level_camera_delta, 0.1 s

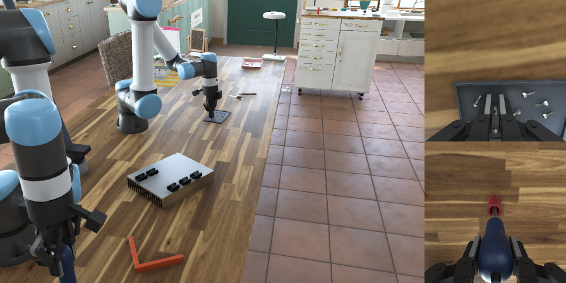R -275 513 534, -1 100 -1, -22 -2 -97, 34. L -3 752 1776, 5 100 -2, 39 0 92, 6. Camera 781, 0 46 89, 100 0 0

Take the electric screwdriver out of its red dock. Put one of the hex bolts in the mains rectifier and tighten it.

R503458506501500500490 L500500500500500500501
